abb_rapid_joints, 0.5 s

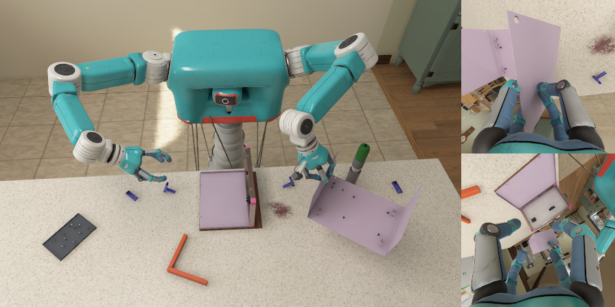R joints 99 77 -91 91 160 -66 -88, 484 -213 250, -9 80 -59, -21 57 80, 68, tips 0 -43 123, 38 0 123, 0 38 123, -38 0 123. L joints 129 49 -115 87 -75 88 -30, 539 263 255, 17 46 -87, 19 -88 -42, 1, tips 0 6 119, 9 0 120, 0 -9 121, -9 0 120. Torso joints 331. Base. Camera 1151 -21 1088, -65 2 -76, 3 100 -1
T_ROB_R: MoveAbsJ [99.4,77.3,-91.1,90.9,159.9,-66.3,-87.9], vmax, fine, tool0;
T_ROB_R: g_MoveTo 68.1;
T_ROB_R: Set_thumb [0.0,-43.4,123.0];
T_ROB_R: Set_index [38.0,0.0,123.2];
T_ROB_R: Set_middle [0.0,38.0,123.2];
T_ROB_R: Set_ring [-38.0,0.0,123.2];
T_ROB_L: MoveAbsJ [129.3,48.6,-115.4,86.7,-74.5,88.4,-29.9], vmax, fine, tool0;
T_ROB_L: g_MoveTo 1.4;
T_ROB_L: Set_thumb [0.0,6.1,119.5];
T_ROB_L: Set_index [9.1,0.0,120.0];
T_ROB_L: Set_middle [0.0,-8.6,120.6];
T_ROB_L: Set_ring [-8.9,0.0,120.3];
Set_torso [331.5];
Set_base [0.0,0.0,0.0];

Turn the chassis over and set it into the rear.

T_ROB_R: MoveAbsJ [69.2,55.3,-59.9,72.6,165.1,-66.5,-106.0], vmax, fine, tool0;
T_ROB_R: g_MoveTo 30.4;
T_ROB_R: Set_thumb [0.0,-34.3,123.0];
T_ROB_R: Set_index [34.5,0.0,123.2];
T_ROB_R: Set_middle [0.0,34.5,123.2];
T_ROB_R: Set_ring [-34.5,0.0,123.2];
T_ROB_L: MoveAbsJ [133.9,42.5,-104.8,84.3,-68.0,94.6,-38.6], vmax, fine, tool0;
T_ROB_L: g_MoveTo 0.0;
T_ROB_L: Set_thumb [-1.0,-10.9,107.5];
T_ROB_L: Set_index [-19.7,0.0,93.1];
T_ROB_L: Set_middle [-2.0,22.4,92.6];
T_ROB_L: Set_ring [22.8,0.0,91.4];
Set_torso [333.9];
